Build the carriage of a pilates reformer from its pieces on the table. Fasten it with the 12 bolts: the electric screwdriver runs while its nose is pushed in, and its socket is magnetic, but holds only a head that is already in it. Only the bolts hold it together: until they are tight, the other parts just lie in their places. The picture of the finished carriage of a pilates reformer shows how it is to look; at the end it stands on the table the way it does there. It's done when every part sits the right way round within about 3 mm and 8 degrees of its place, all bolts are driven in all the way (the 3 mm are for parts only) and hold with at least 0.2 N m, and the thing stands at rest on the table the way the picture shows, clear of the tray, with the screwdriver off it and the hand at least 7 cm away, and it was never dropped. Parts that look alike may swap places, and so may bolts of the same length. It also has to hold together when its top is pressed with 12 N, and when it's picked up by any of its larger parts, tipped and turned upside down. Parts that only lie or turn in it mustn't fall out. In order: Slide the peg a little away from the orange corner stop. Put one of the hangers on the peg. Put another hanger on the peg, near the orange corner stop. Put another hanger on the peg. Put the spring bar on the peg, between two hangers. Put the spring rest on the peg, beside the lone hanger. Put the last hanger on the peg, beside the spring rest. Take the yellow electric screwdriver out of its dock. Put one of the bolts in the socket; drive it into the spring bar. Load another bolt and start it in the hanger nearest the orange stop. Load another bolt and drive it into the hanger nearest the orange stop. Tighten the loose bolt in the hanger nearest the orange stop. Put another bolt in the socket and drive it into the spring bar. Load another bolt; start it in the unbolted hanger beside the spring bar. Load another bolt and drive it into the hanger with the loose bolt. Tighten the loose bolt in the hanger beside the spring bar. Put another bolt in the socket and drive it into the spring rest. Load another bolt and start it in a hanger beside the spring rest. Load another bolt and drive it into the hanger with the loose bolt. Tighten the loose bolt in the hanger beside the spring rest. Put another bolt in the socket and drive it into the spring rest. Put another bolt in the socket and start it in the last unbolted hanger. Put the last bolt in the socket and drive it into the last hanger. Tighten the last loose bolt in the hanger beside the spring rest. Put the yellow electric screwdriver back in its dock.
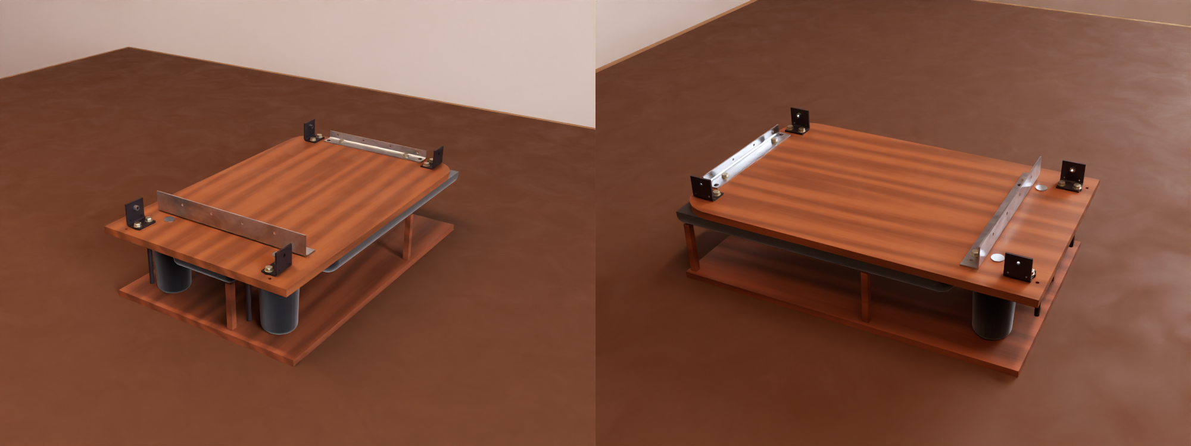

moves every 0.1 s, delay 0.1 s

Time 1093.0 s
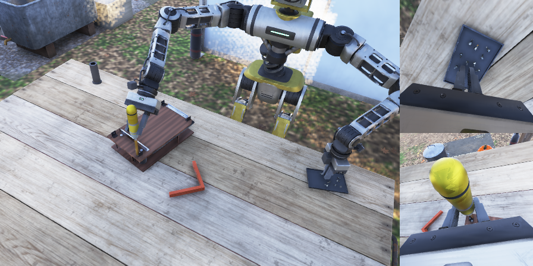C544 R450680430472563428407500536033e473627539 L633725428501600500503500400008e689646466

hold
hold
hold
hold
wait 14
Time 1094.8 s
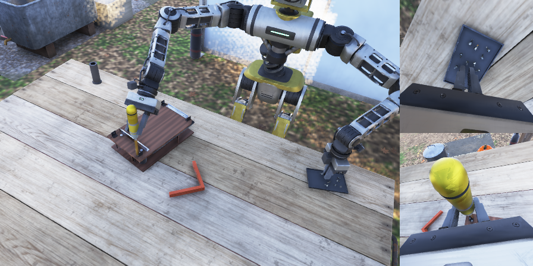C544 R450680430472563428407500536033e473627539 L633725428501600500503500400008e689646466

hold
hold
hold
hold
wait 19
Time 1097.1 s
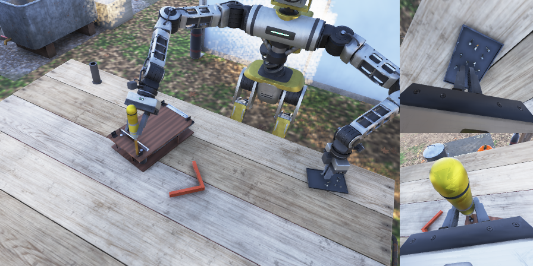C544 R450680430472564428407500536033e473627539 L633725428501600500503500400008e689646466

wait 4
R500502500 L499504500500498501500
R500503500 L499508499500496501500
R500505500 L499508499500496501500
R500506500 L499505500
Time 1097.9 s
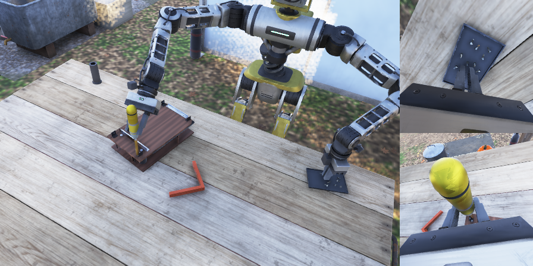C544 R450680430472563428407500536033e473627539 L633727427500600500506500400008e688647466

R500506501 L500503501
R500506501 L500503500
R499506501 L500504500
L500504500
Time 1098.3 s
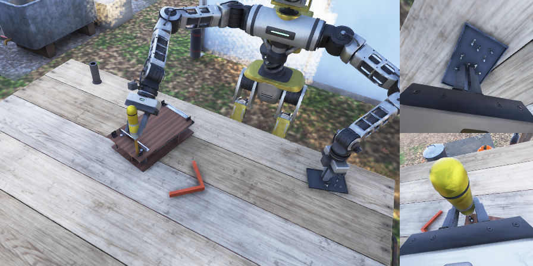C544 R450680430472563428407500536033e473627539 L633729427499600500508500400008e688648466

R499506500 L500503500
L499502500
L499502500
R499506500
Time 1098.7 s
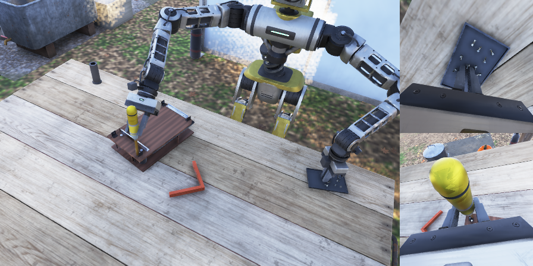C544 R450680430472563428407500536033e473628539 L633730428499600500508500400008e688648466

hold
L499502500500500500503
R500505499 L499502500500500500503
L499502501500500500496
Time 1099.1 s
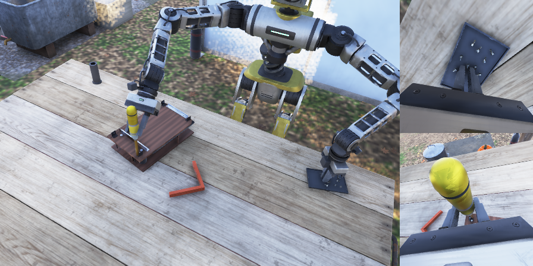C544 R450681430473563428407500536033e473628539 L633730427500600499508499400011e688648466

R500505500
hold
hold
hold
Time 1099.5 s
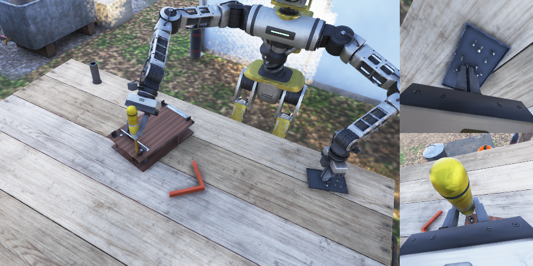C544 R450681430472563428407500536033e473628539 L633730428500600500508500400005e688648466

hold
L499502499500500500495
R499506499
hold
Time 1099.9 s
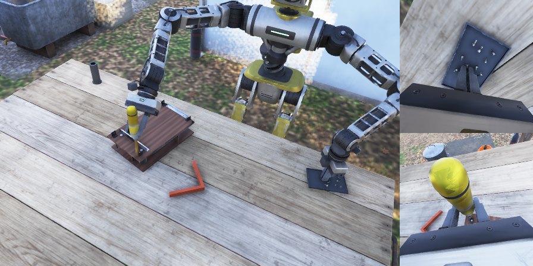C544 R450681430472563428407500536033e473628539 L633730428500600500508500400000e688648466

hold
hold
hold
L500501499
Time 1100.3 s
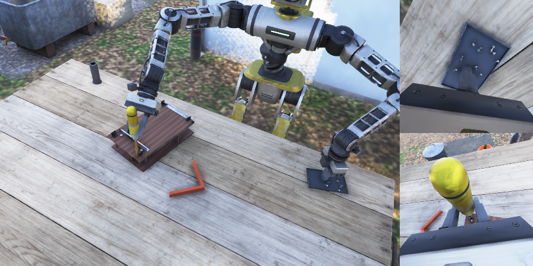C544 R450681430472564428407500536033e473628539 L633730428500600500508500400000e688648466

R500505499 L500496499
L499489498
R499505499 L499484498
R500506499 L500483499
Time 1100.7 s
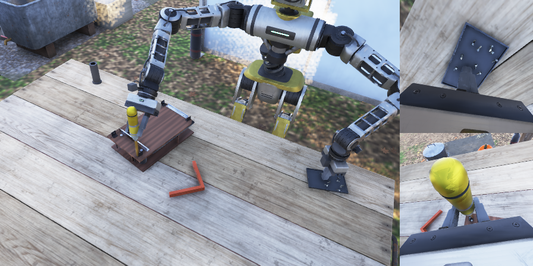C544 R450681430472564428407500536033e473628539 L633726427500600500508500400000e689647466

L500489500
hold
R500505499
hold
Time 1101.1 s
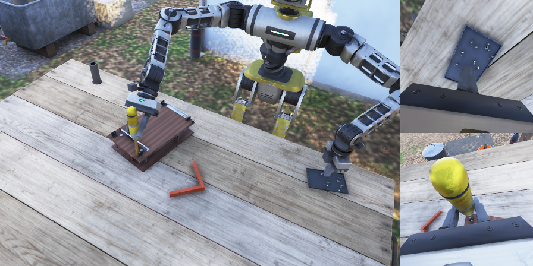C544 R450681430472564428407500536033e473628539 L633722428500600500508500400000e689646466

R500503499
R500501499
R500500500 L500500500
R500499500
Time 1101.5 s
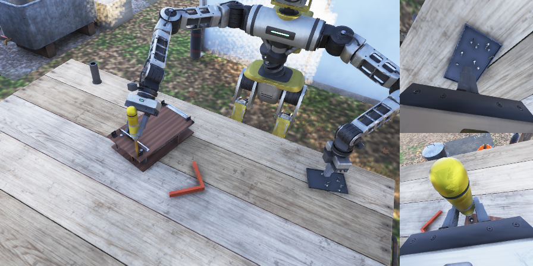C544 R450681430472564428407500536033e473628539 L633723428500600500508500400000e689646466

hold
hold
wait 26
R500500500500497500500
R500499500500495500500
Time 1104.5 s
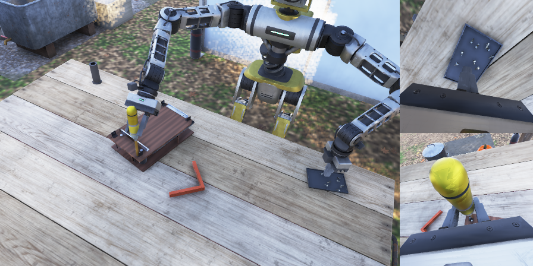C544 R450680430473564428406500535033e473628539 L633723428500600500508500400000e690646466

R500499500500496500500
R500498500
hold
R500497500
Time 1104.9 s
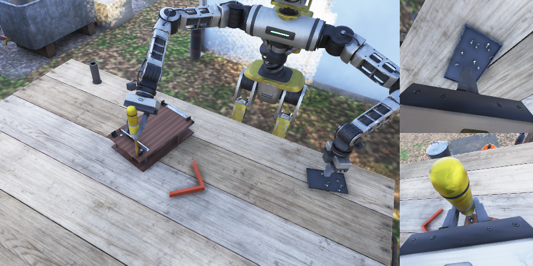C544 R450680430476564427405500531033e472628540 L633723427500600500508500400000e690646466

R500496500
hold
R500495501
R500494501
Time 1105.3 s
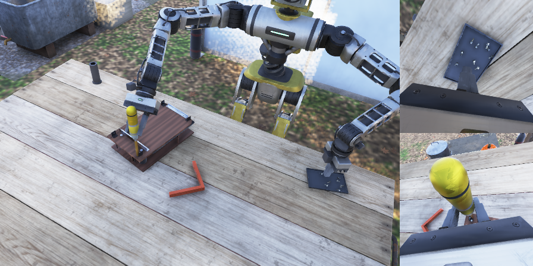C544 R450680430476564427405500531033e472628540 L633723427500600500508500400000e690646466

hold
R500499500
hold
hold
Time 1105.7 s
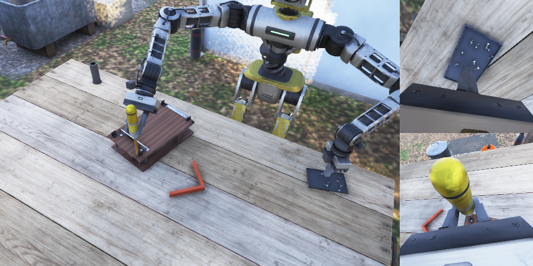C544 R450679430476564427405500531033e472627540 L633723427500600500508500400000e690646466

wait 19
R500497500
R500495501
R500496502
R502498502
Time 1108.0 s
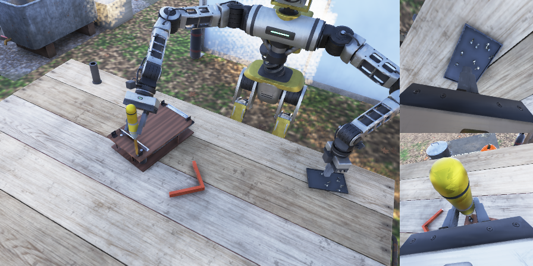C544 R449678430476564427405500531033e472627540 L633723427500600500508500400000e690646466

R504499503
R505499504
R505500504
R504501504
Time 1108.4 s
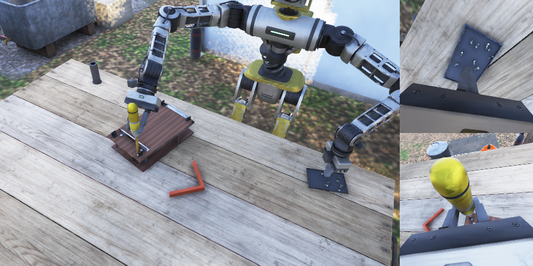C544 R451678432476564427405500531033e472627542 L633723427500600500508500400000e690646466

R502500503
R502499502
R501500501
R500502500
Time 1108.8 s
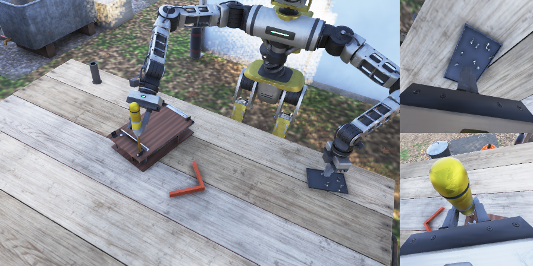C544 R452679433476564427405500531033e471627543 L633723427500600500508500400000e690646466

R500502500
hold
hold
R500500500
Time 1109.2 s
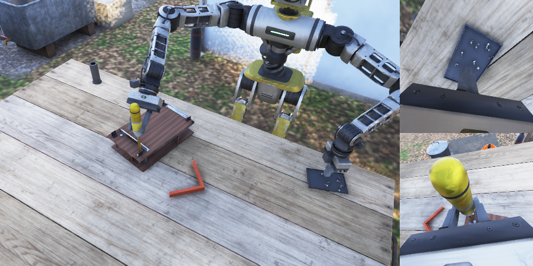C544 R452679433476564427405500531033e471627543 L633723427500600500508500400000e690646466

hold
R500501500
hold
hold
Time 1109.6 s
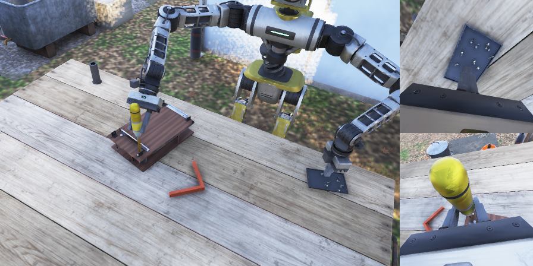C544 R452679433476564427405500531033e471627543 L633722428500600500508500400000e690646466

hold
hold
hold
hold
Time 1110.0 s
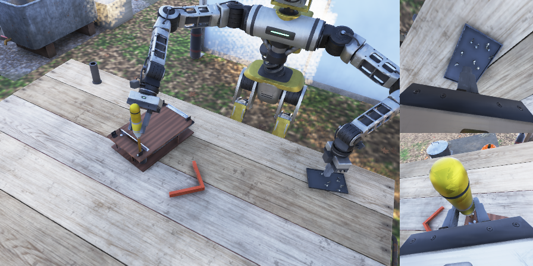C544 R452680433476564427405500531033e471627543 L633723427500600500508500400000e690646466

hold
hold
hold
hold
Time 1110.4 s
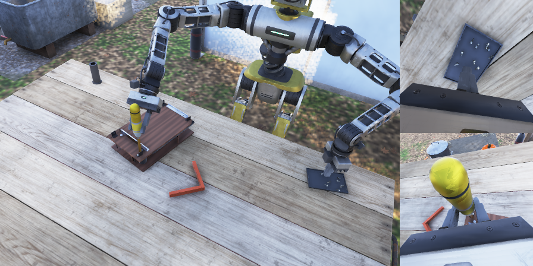C544 R452680433476564427405500531033e471627542 L633723427500600500508500400000e690646466

hold
hold
R500500500
R500502500
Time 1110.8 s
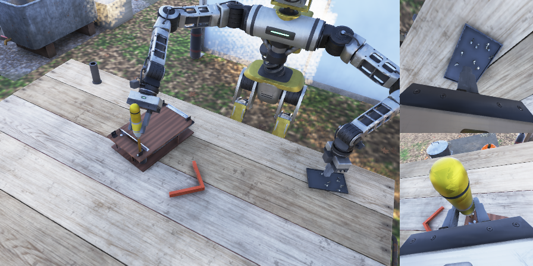C544 R452680433476564427405500531033e471627542 L633723427500600500508500400000e690646466

R499504501
R499506501
R499507501
hold
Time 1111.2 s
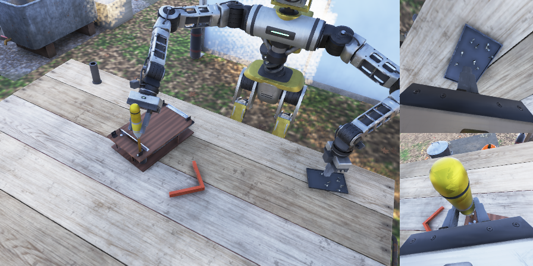C544 R452680433476564427405500531033e471628543 L633722428500600500508500400000e690646466

R500506500
hold
R499506500
R499506500
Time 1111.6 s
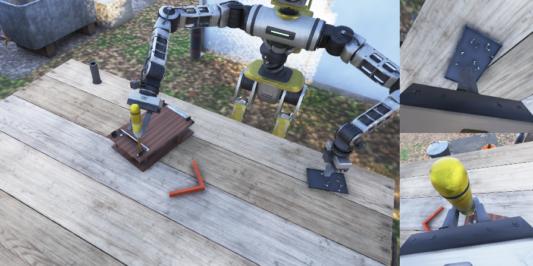C544 R452681433476564427405500531033e471628542 L633723428500600500508500400000e690646466

hold
R499506500
hold
hold
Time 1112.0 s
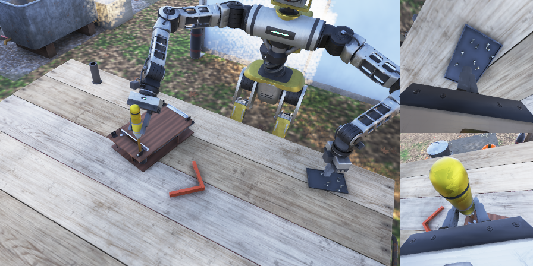C544 R452681433476564427405500531033e471628542 L633722428500600500508500400000e689646466

hold
R499506500
hold
R499506500
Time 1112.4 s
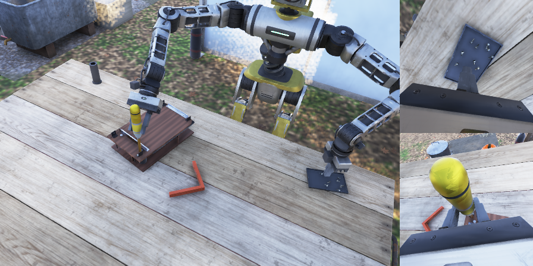C544 R452681433476564427405500531033e471628542 L633722428500600500508500400000e690646466

hold
hold
hold
R499506500
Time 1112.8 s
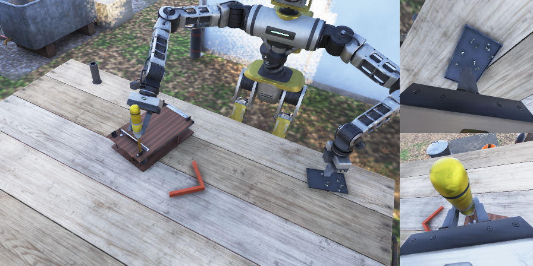C544 R452681433477564426405500530033e471628542 L633722428500600500508500400000e690646466

hold
hold
hold
hold
R500505500
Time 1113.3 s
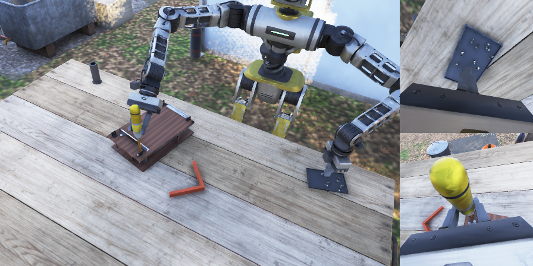C544 R452681433476564427405500531033e471628542 L633722428500600500508500400000e690646466

R500502500
R500500501
R500500500
R500500500
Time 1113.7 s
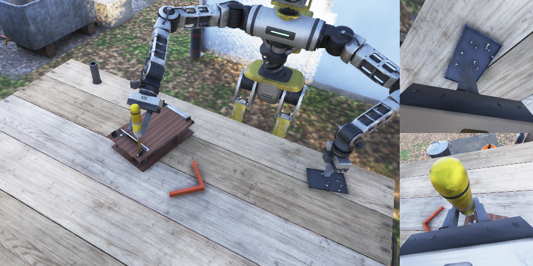C544 R452680433476564427405500531033e471628543 L633723428500600500508500400000e690646466

hold
hold
R500500500
hold
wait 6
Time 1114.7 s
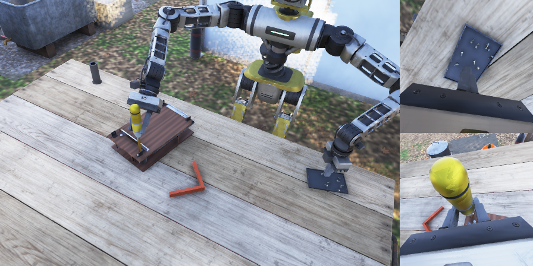C544 R452680433476564427405500531033e471628543 L633722427500600500508500400000e690646466

hold
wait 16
R500500500500498500500
R501500500500495500500
R501500500500496500500
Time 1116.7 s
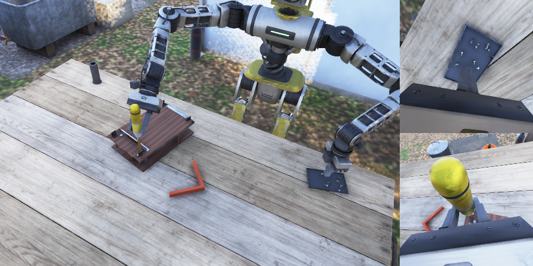C544 R452680433478564426404500529033e471628543 L633723428500600500508500400000e690646466

R501499500500498500500
hold
R500498500
R500497500
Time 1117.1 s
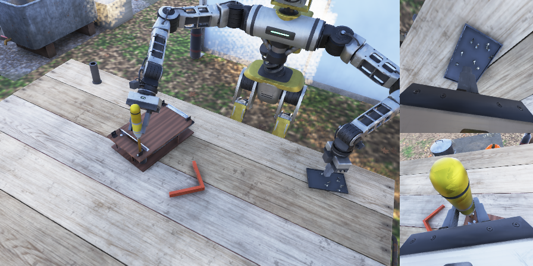C544 R452680433480564426403499526033e471628543 L633723427500600500508500400000e690646466

hold
R500496501
R501495501
Re501495500
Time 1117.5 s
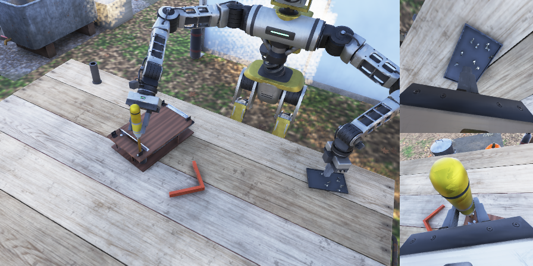C544 R452680433480564426403500526033e471628543 L633723427500600500508500400000e690646466

Le500498499
Re500499499
hold
hold
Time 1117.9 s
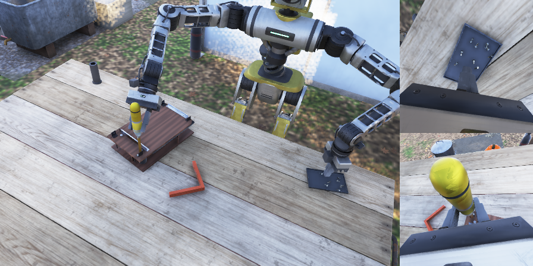C544 R452680433480564426403500526033e471627543 L633723428500600500508500400000e690646466

hold
hold
R500499500
hold
L500500500
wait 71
L500500500500501500514
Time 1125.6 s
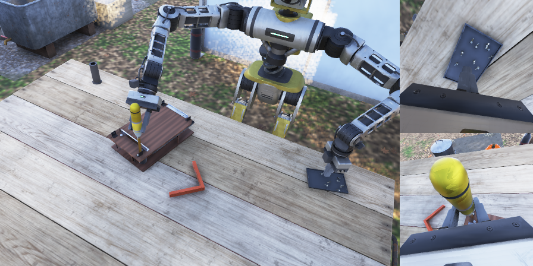C544 R452680433480564426403500526033e471627543 L633722427500600500508500400000e690646466

L503501503500502500507
L507503507500504500509
L509504510500505500500
L508503512500506500500
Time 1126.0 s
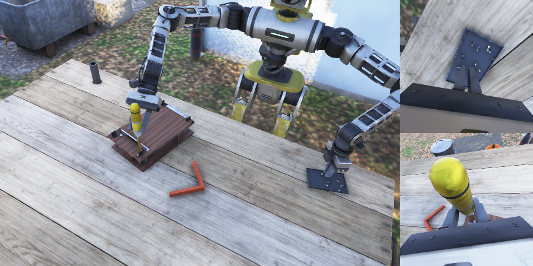C544 R452679433480564426403500526033e471627543 L635724430500600500502500400008e692645468

L506503509500505500500
L502504505
hold
L500501500
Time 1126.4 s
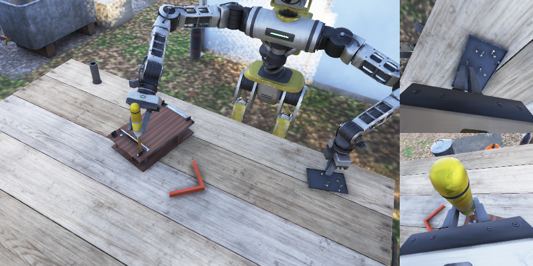C544 R452680433480564426403500526033e471627543 L636725433500600500498500400008e693645469

hold
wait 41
L500502500
L499506501500499500500
L499508501
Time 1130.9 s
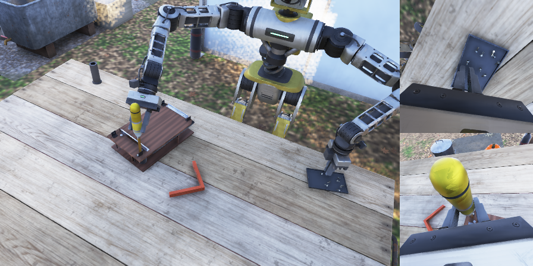C544 R452679433480564426403500526033e471627543 L636726433500600500499500400008e693646469

L500506500
L501503501
L501503501
L500504500
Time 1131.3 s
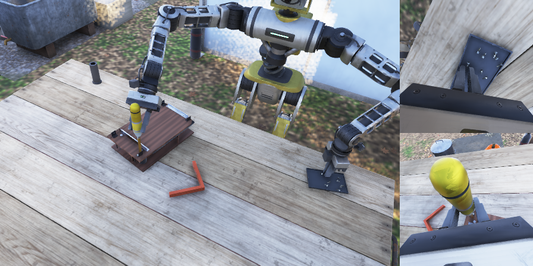C544 R452679433480564426403500526033e471627543 L636728433500600500499500400008e693646469

L499504500
L500504500
L501503500
L501502500
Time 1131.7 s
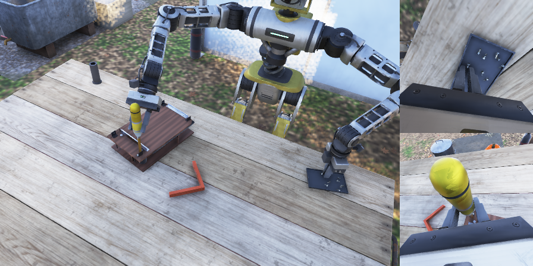C544 R452679433480564426403500526033e471627543 L636730433500600500499500400008e692647469

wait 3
L501502500500500500503
L501502500500500500503
L501502500500500500503
L501502500500500500496
hold
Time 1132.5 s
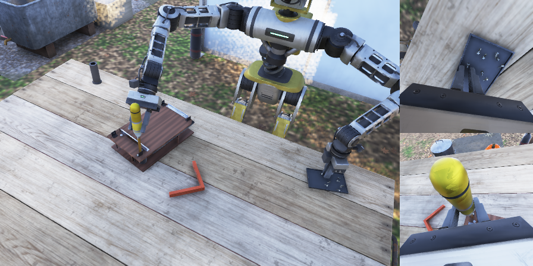C544 R452680433480564426403500526033e471627543 L636730433500600500499500400012e692647469

hold
hold
hold
hold
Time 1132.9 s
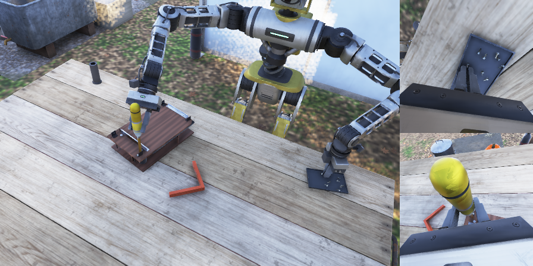C544 R452679433480564426403500526033e471627543 L636730433500600500499500400004e692647469

hold
L501502500500500500495
hold
hold
